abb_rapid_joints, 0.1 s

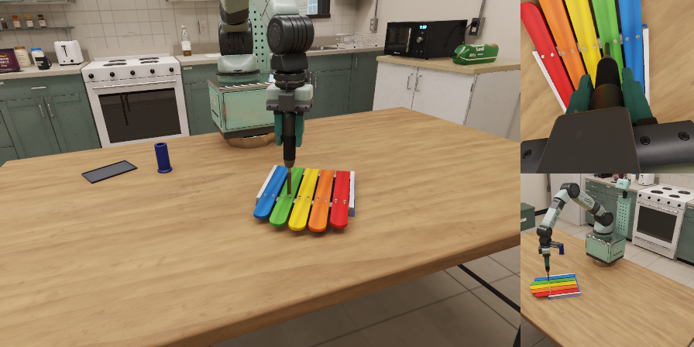R joints 15 46 18 93 -19 45 46, 528 -57 182, 0 0 -100, -57 -82 0, 34. Camera 1168 -337 431, -86 28 -43, 32 95 -4
MoveAbsJ [15.2,45.5,18.2,92.8,-18.6,45.1,45.6], vmax, fine, tool0;
g_MoveTo 34.1;

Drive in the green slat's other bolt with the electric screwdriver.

MoveAbsJ [15.0,45.7,18.1,92.7,-18.7,45.0,45.8], vmax, fine, tool0;
g_MoveTo 24.2;
